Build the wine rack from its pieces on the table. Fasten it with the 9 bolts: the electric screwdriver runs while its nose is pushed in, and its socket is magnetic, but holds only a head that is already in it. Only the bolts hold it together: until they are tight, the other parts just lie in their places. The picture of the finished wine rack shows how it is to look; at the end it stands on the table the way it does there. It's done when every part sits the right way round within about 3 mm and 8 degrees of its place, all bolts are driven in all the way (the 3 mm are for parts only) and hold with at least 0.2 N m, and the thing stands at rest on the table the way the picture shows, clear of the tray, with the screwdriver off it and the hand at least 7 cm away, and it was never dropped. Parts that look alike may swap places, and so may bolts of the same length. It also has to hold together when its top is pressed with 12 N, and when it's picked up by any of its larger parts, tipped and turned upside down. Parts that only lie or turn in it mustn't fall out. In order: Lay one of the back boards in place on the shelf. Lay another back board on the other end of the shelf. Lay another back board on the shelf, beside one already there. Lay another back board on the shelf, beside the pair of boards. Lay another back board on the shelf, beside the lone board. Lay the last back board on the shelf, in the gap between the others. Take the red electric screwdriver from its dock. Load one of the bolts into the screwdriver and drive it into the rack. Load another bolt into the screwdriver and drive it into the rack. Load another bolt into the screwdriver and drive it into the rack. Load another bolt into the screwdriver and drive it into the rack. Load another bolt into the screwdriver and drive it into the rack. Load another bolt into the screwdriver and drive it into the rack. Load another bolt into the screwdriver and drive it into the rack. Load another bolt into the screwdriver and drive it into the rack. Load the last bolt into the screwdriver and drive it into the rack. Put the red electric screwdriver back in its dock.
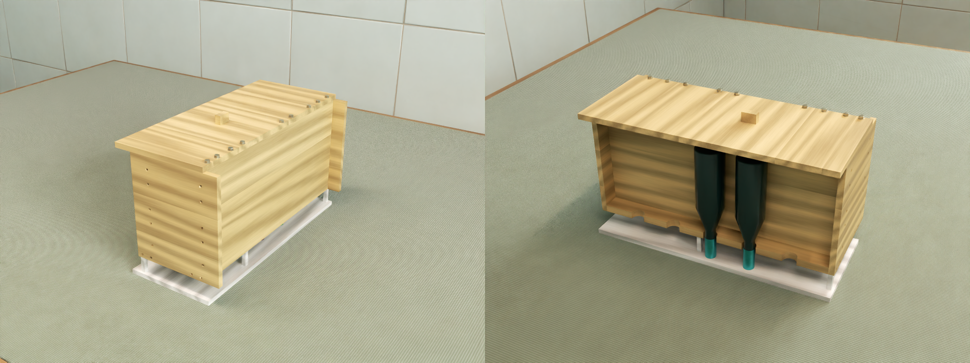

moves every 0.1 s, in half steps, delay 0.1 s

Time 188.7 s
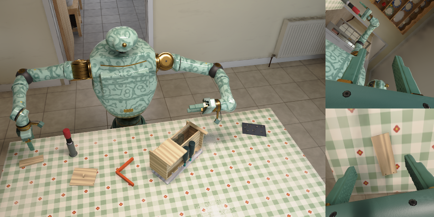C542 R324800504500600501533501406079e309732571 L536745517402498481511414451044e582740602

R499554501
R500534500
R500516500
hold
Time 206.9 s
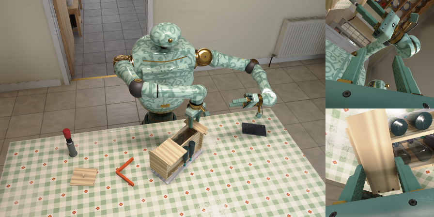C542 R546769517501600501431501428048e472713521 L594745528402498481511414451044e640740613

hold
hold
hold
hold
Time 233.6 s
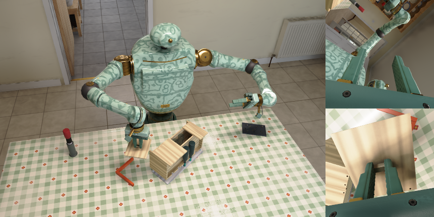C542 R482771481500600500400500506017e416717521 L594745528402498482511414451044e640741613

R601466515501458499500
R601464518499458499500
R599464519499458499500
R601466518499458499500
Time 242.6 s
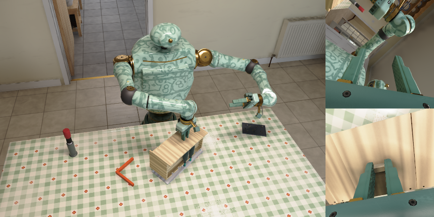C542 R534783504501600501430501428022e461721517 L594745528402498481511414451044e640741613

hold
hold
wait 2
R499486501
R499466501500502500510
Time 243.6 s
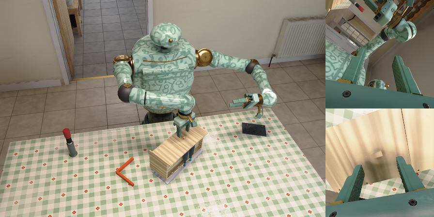C542 R528773509501600500423501437054e452715516 L594745528402498481511414451044e640741613

R421468562500534500500
R424472559501534501509
R423472558501534501500
R420472557501532501508e427502508
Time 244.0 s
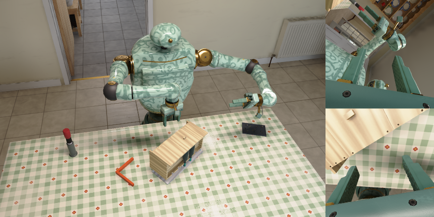C542 R512767521502600499409501458071e435712517 L594745528402498481511414451044e640741613

R421478556501532501500
R427486554501530501500
R449502539503522503500
R478518520
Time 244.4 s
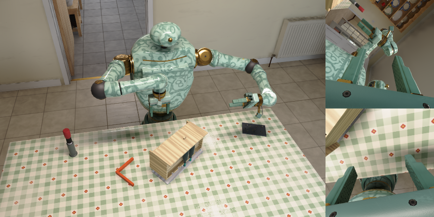C542 R497763532502600499402501479079e423714519 L593745528402498481511414451044e640740613

R494522508501504501500
hold
hold
hold
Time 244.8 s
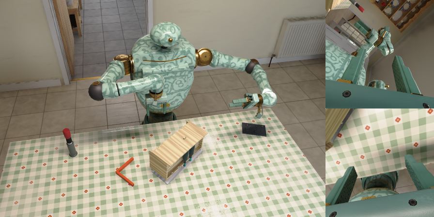C542 R496766534501600500402501482079e422716519 L594745528402498481511414451044e640740613

hold
hold
B500496500
B500489500
B500482500
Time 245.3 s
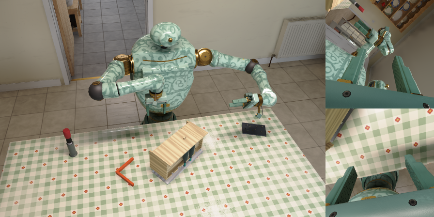C542 R495766533500600500402500482079e420716518 L593745528402498481511414451044e638740612

B500474501
B500467501
B500460501
B500454501
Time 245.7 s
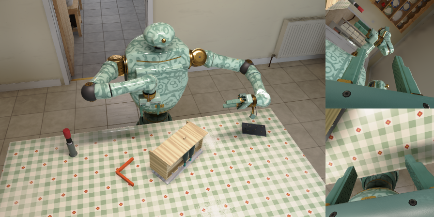C542 R481766531500600500402500482079e407716516 L579745526402498481511414451044e625740610

B501448501
B501443501
B500439501
B500436501
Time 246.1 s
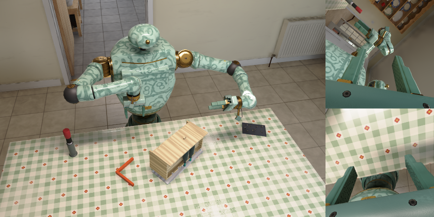C542 R461766526501600500402501481079e384716511 L559745522402498481511414451044e601740606

B500434501
B500432501
B501432502
B501433502
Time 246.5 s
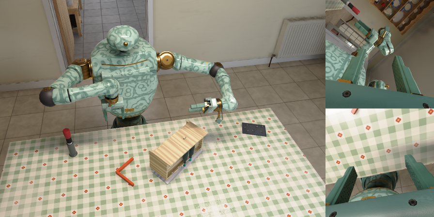C542 R433766521501600500402501481079e356716505 L531745516402498481511414451044e573740601

B500433501
B500436501
R499500501 B500439501
B500443501
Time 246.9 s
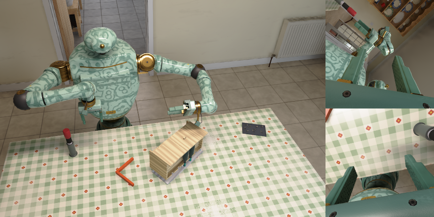C542 R402766515501600500402501481079e329716499 L500745511402498480511414451044e546740596

B501448501
B501454501
B500460501
B500467500
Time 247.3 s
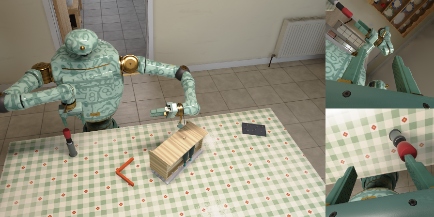C542 R384766511501600500402501480079e310716495 L482745507402498480511414451044e526740592

B500474500
B500481500
B500489501
hold
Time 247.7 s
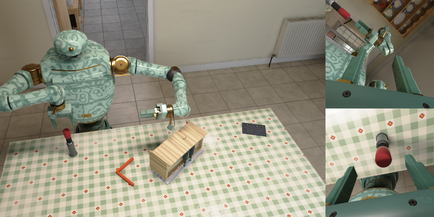C542 R374766509501600500402501480079e301716493 L472745505402499480511414451044e518740590

hold
hold
hold
hold
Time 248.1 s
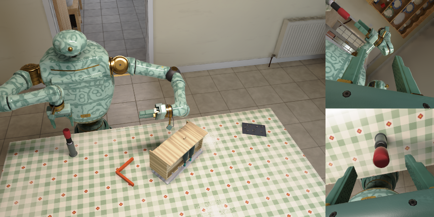C542 R375766509501600500402501480079e301716493 L473745505402498480512414451044e517740590

hold
hold
hold
hold
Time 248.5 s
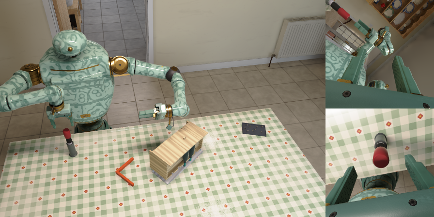C542 R375766509501600500402501480079e301716493 L473745505402498480512414451044e517740590

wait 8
R500506503500500500492
R499526508
R498550513500500500481
R498576515
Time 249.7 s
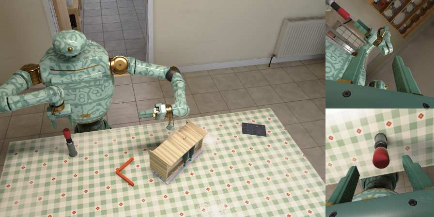C542 R375772510501600500402500480059e302719492 L473745505402498480512414451044e517740590

R496584517500500500495
R499574511
R501554504
R500538500
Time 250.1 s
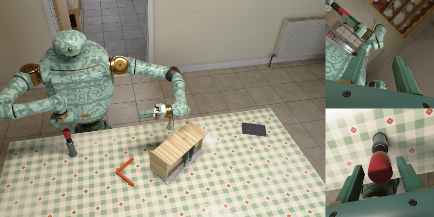C542 R374787512500600500402500480054e303729492 L472745505402498480512414451044e517740590

R497524500
R499510501
hold
hold
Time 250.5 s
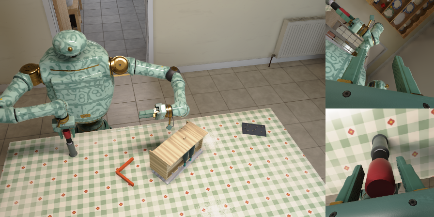C542 R374791512500600500402500480054e302731492 L472745505402498480512414451044e517740590

R500500500500500500460
R500500500500500500460
R500500500500500500463
hold
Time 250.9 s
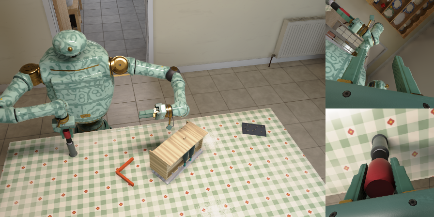C542 R374791512500600500402500480036e303731492 L472745505402498480512414451044e517740590

hold
hold
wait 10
R500488500 L501492501495500494504
R500464500 L504474502483502481500
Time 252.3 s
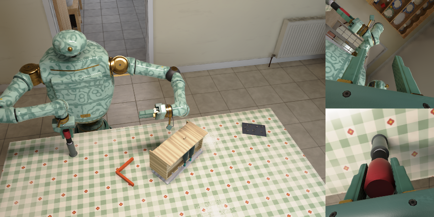C542 R374790512500600500402500480036e303730492 L473745505402500480510413452048e518740591

R499438501 L518464511468504464508
R496420501 L542466527458508449500
R496410501 L561480539451512442508
R497406503 L568494547450518440500
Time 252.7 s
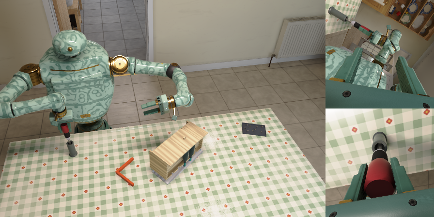C542 R374772512501600500402501480036e301721492 L482738511407531481472405485064e518733593

R486420491 L572504551451526439507
R463450464 L579508553454532439500
R441476440 L583508552458536441508
R429492429 L583508552461542441500
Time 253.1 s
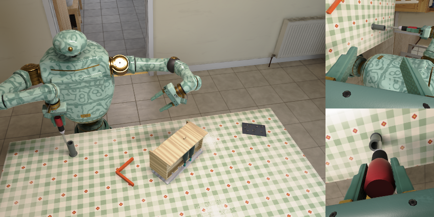C542 R367763505501600500402501480036e292714496 L497739521421559485439424521079e519727598

R425496427 L585512553465546440507
R422496430 L585516553470550441500
R422496430 L582524550474554443508
R424496429 L575536546481558445500
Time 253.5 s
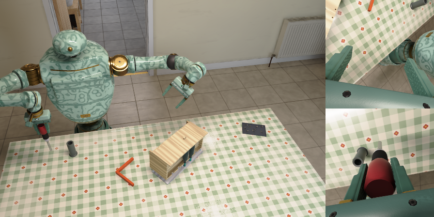C542 R350763490501600500402501480036e277714505 L514742532447584490429463560094e518724601

R424496429 L566554538486560445508
R426496432 L551576527489562445500
R434498441 L533588519495562449507
R448498453 L518588511499560453500
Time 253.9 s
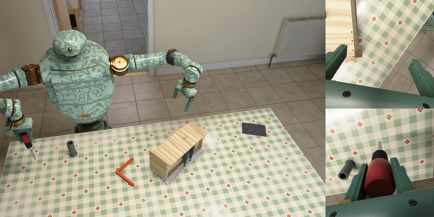C542 R334762476501600500402501480036e269714511 L525758538481598498456493589109e517719608

R465500467 L511574506501550462500
R484500485 L507550505501530477500
L503526503502512490500
L501510501
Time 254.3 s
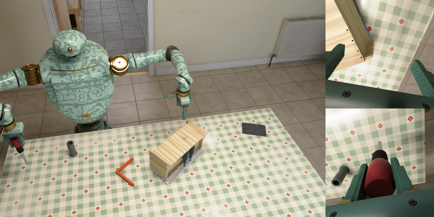C542 R330763472500600500402500480036e268715512 L526770540500600501479499598109e516718611

hold
R500498500 L499498501500500500500
hold
hold
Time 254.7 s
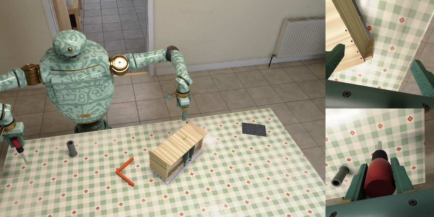C542 R330763472500600500402500480036e268714512 L526770540500600502479499598109e516718611

B500501500
B500505500
L501500501 B500512500
B500518499
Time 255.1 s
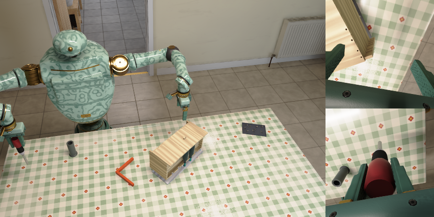C542 R332763472501600500402501480036e270715513 L528770540501600502479499598109e518718611

B500524499
B500529499
B500535499
B500540499
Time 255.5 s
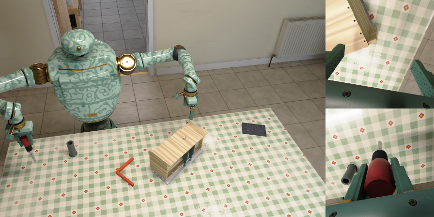C542 R343763475501600500402500480036e282715515 L540770542500600502480499598109e530718613

B499544499
B499548499
B500552498
B500554498
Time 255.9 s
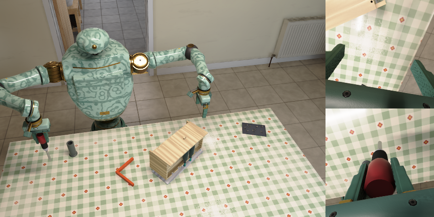C542 R363763479500600500402500481036e302715520 L560770546500600502480499598109e550718617

B500556498
B500558498
B499558499
B499558499
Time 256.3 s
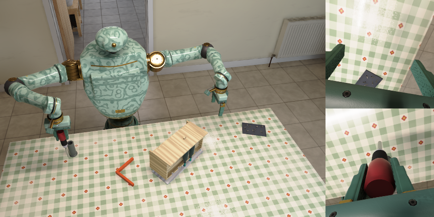C542 R387763484500600500402500481036e325715526 L584770550500600502480498598109e575718621

B500558498
B500557498
B500555498
B500552499
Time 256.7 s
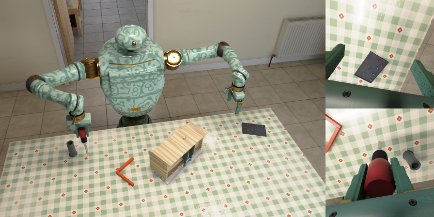C542 R410763489500600500402500482036e349715531 L608770554500600502481498598109e599718625

B500549499
B500545499
B500540499
B499536499
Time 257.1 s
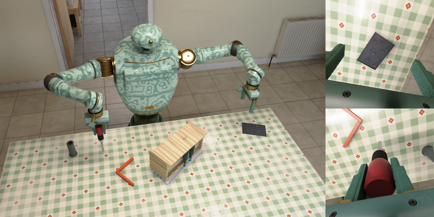C542 R429763493500600500402500482036e368715535 L627771557500600502481498598109e618718628

B499531499
B500525499
B500519499
B500513499
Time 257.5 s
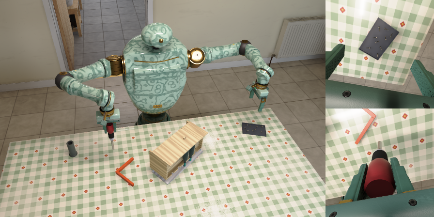C542 R440763496500600500402500482036e379714537 L638771559500600502482498598109e629718630

hold
hold
hold
hold
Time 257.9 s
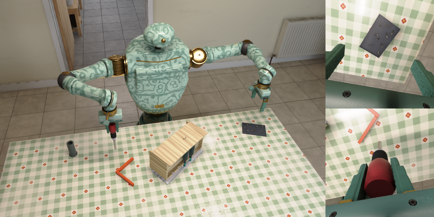C542 R441763496500600500402500483036e380715538 L639770559500600502482499598109e630718630

hold
hold
hold
hold
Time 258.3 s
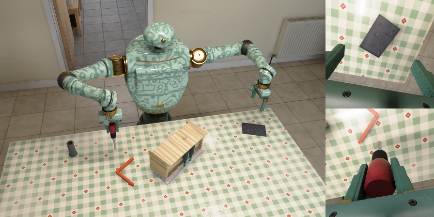C542 R441763496500600500402500483036e380715538 L639770559500600502482499598109e630718630

hold
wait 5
L500502503
L501522504
L502546506
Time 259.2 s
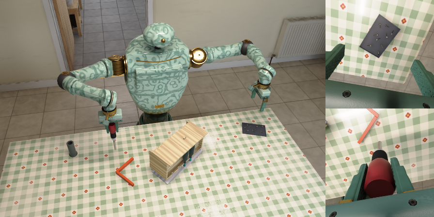C542 R441763496500600500402500483036e380714538 L639772559500600502482499598109e630717630

L505570509
L511584512500498500500
L509592513
L505592512
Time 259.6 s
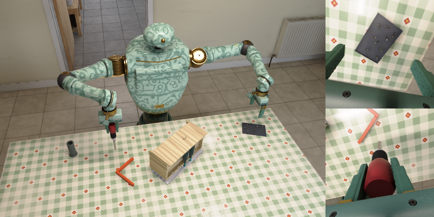C542 R441763496500600500402500483036e380715538 L641790561500600502481498598109e630719630

L504584510
L505572509499498499500
L504552504
L501534501
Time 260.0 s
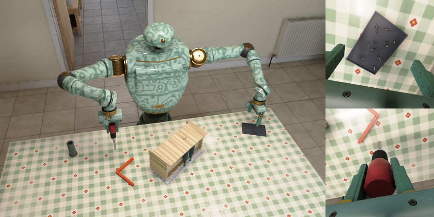C542 R441763496500600500402500483036e380715538 L642806563500600502480498598109e631722628

L499516501
hold
hold
hold
hold
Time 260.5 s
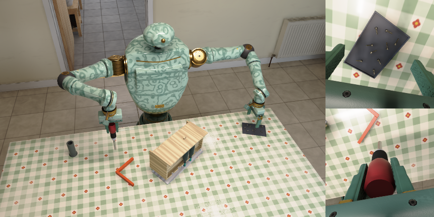C542 R441763496500600500402500483036e380715538 L642808563501600502480499598109e631722627

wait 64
L500506500500494500480
L500522500500482500500
L501538501500470500460
L504546502500462500471
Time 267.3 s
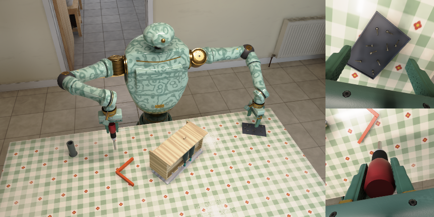C542 R441763496500600500402500483036e380715538 L642811563500600502471498596075e632724626

L506546500500462500480
L506538498500468500500
L504526499500480500500
L503510500499492499500
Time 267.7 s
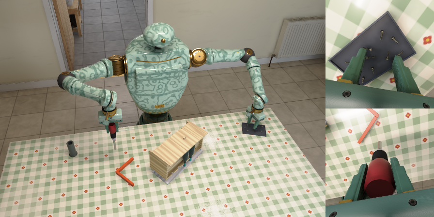C542 R441763496500600500402500483036e380715538 L643821562499600502447498585044e632728623

hold
L499498501
hold
L500500500
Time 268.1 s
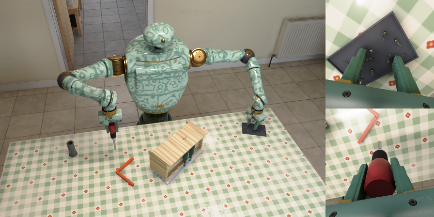C542 R441763496500600500402500483036e380715538 L643821562500600502446499584044e632728623

hold
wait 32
L497500500500500500481
L490508495
L481514490499504501473
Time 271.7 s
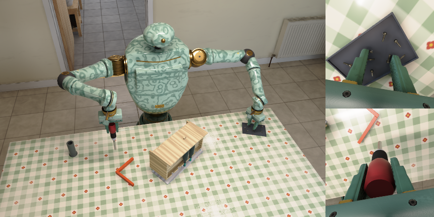C542 R441763496500600500402500483036e380715538 L642822561500600502447499584025e632729622

L478516487
L481516487500504500500
L488516495
L496514501
